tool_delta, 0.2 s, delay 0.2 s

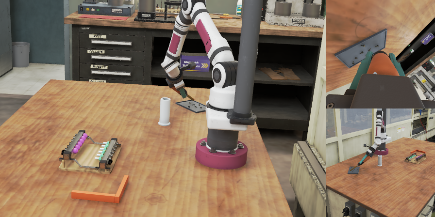R 108 575 1972, 25 65 72, -41 -60 69, 32. Camera 652, 1 31 95, 100 -5 0

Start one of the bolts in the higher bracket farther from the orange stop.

R501503494500501500468
